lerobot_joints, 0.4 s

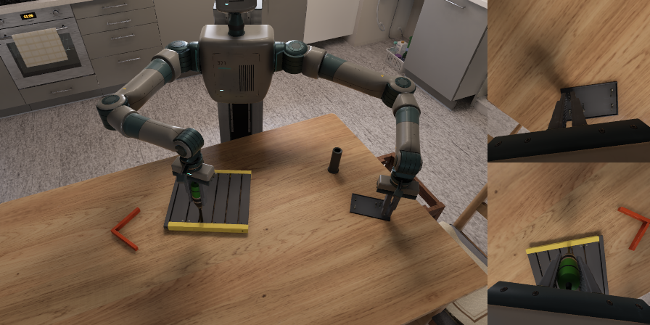R joints 92 25 -85 86 -89 95 -98, 663 -108 159, 0 0 -100, -34 -94 0, 37. L joints 79 67 -86 80 -93 83 -1, 602 576 28, 0 0 -100, -25 -97 0, 10. Torso joints 613. Base. Camera 1431 92 1114, -70 -4 -71, -4 100 -2
{"right_j1.pos": 92.1, "right_j2.pos": 24.8, "right_j3.pos": -85.4, "right_j4.pos": 86.4, "right_j5.pos": -88.6, "right_j6.pos": 95.4, "right_j7.pos": -98.3, "right_grip.pos": 29, "left_j1.pos": 78.8, "left_j2.pos": 66.6, "left_j3.pos": -85.9, "left_j4.pos": 79.9, "left_j5.pos": -93.4, "left_j6.pos": 82.7, "left_j7.pos": -1.5, "left_grip.pos": 8, "t1.pos": 613.4, "forward.pos": 0.0, "left.pos": 0.0, "turn_left.pos": 0.0}

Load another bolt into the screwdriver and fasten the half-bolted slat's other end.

{"right_j1.pos": 91.6, "right_j2.pos": 24.9, "right_j3.pos": -85.5, "right_j4.pos": 86.6, "right_j5.pos": -88.7, "right_j6.pos": 95.0, "right_j7.pos": -98.2, "right_grip.pos": 21, "left_j1.pos": 78.6, "left_j2.pos": 68.1, "left_j3.pos": -85.8, "left_j4.pos": 81.6, "left_j5.pos": -93.3, "left_j6.pos": 82.7, "left_j7.pos": -1.3, "left_grip.pos": 8, "t1.pos": 613.0, "forward.pos": 0.0, "left.pos": 0.0, "turn_left.pos": 0.0}
